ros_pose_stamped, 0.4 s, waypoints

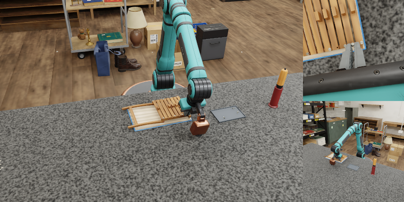R 602 -237 46, -43 12 -90, 28 96 0, 6. Base. Camera 1378 -928 855, -69 43 -58, 53 85 0
pose: {position: {x: 0.6023, y: -0.2370, z: 0.0458}, orientation: {x: -0.136, y: -0.964, z: -0.032, w: 0.225}}
gripper: {position: 0.0060}
base: {forward: 0.0000, left: 0.0000, turn_left: 0.000}

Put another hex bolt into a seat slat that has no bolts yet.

pose: {position: {x: 0.6022, y: -0.2376, z: 0.0433}, orientation: {x: -0.136, y: -0.964, z: -0.033, w: 0.225}}
gripper: {position: 0.0000}
